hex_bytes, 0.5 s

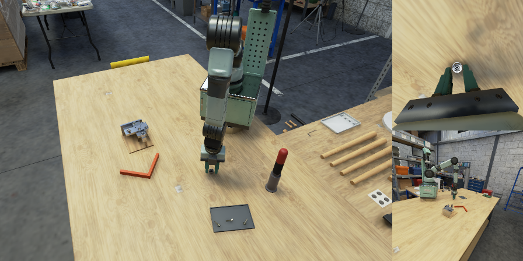R 73 813 679, 0 100 0, 100 0 -7, 28. Camera 841, 1 66 75, 100 -1 0

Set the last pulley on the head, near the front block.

7F87FA872800800800B43
